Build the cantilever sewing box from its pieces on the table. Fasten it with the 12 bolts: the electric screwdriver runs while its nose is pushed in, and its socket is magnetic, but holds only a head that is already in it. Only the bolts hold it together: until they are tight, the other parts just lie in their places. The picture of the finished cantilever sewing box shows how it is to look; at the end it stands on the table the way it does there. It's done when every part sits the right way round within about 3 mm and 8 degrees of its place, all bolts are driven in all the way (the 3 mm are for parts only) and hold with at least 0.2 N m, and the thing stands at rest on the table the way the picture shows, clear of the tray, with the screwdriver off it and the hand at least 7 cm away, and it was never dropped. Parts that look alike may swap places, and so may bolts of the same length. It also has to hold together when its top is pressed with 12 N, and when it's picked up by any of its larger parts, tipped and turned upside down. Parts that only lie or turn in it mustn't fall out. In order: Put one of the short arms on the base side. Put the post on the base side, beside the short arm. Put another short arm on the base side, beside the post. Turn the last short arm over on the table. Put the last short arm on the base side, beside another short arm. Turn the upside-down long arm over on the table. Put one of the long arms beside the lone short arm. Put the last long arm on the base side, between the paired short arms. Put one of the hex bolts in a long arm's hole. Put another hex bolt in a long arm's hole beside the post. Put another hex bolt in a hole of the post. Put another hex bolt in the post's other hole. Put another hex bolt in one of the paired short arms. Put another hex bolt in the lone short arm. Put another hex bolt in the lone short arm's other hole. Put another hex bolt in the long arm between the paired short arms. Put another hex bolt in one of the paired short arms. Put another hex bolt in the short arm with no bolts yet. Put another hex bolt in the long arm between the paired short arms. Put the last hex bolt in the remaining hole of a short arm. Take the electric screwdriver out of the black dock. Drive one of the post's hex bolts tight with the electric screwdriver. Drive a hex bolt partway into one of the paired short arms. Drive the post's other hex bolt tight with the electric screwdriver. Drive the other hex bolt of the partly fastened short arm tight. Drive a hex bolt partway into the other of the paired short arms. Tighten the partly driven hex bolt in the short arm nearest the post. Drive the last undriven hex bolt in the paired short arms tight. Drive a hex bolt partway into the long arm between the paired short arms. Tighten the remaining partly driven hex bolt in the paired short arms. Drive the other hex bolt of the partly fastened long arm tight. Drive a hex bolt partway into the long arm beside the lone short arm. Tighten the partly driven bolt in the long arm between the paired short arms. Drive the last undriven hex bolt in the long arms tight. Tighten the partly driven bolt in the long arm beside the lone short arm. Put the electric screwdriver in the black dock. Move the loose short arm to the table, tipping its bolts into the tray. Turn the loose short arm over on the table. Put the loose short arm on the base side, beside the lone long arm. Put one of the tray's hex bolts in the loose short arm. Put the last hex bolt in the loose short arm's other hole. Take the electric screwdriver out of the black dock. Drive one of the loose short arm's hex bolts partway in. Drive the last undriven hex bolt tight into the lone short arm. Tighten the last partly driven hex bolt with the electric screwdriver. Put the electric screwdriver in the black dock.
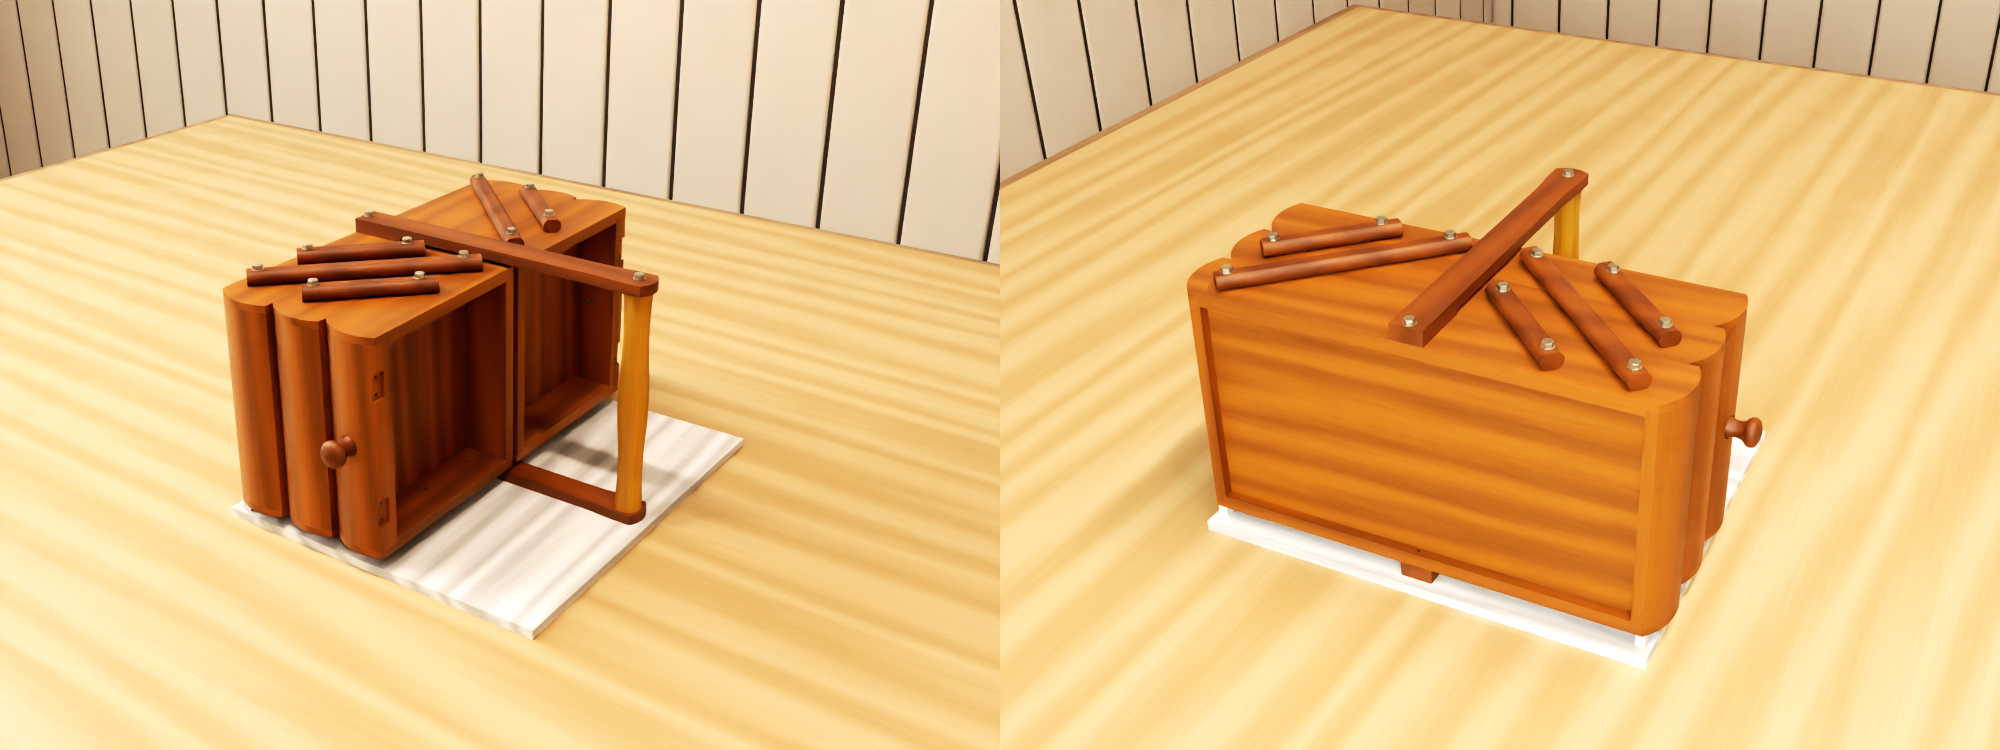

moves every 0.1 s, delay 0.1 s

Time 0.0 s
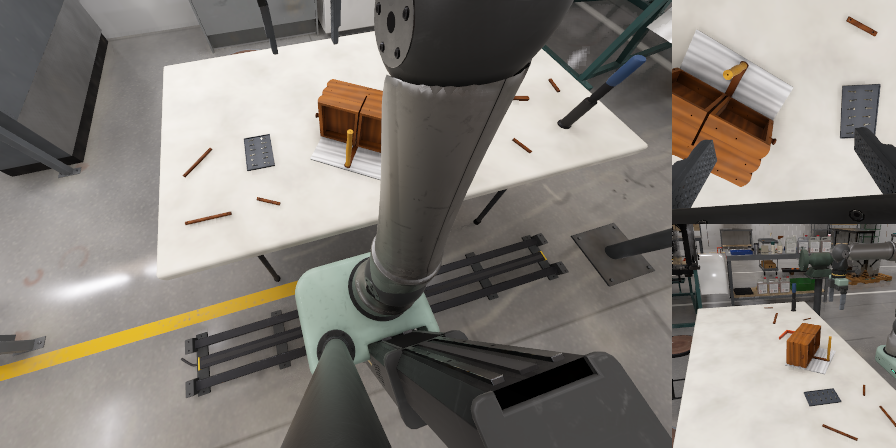C566 R485564378500600500404500472110e519515295

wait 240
B500498500
B500492500
B500485500
B500479500
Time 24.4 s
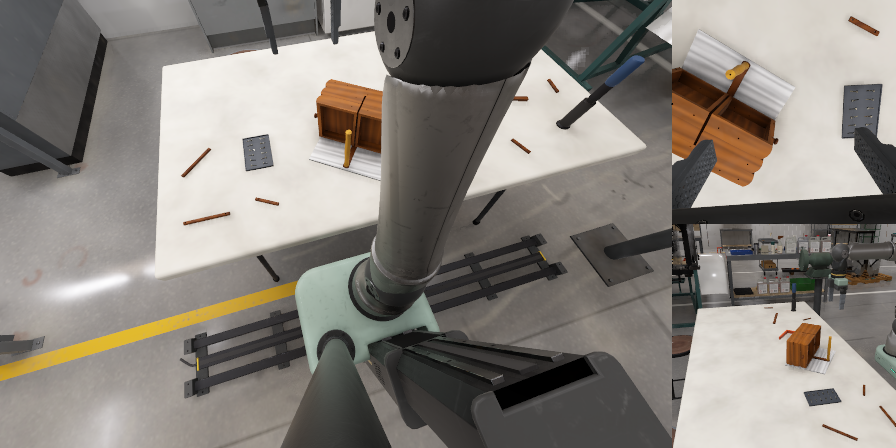C566 R485564378500600500404500472110e518515294

B500473500
B500467500
B500461500
B500455501
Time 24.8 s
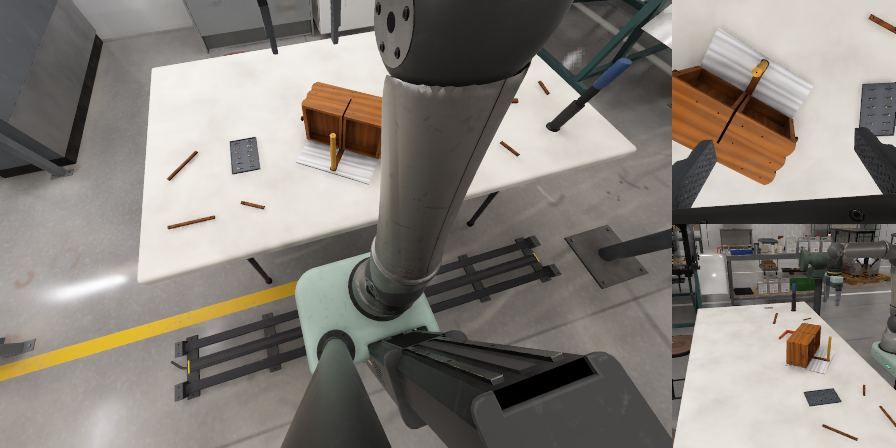C566 R485564378500600500404500472110e519515295

B500450501
B500446500
B500442500
B500439500
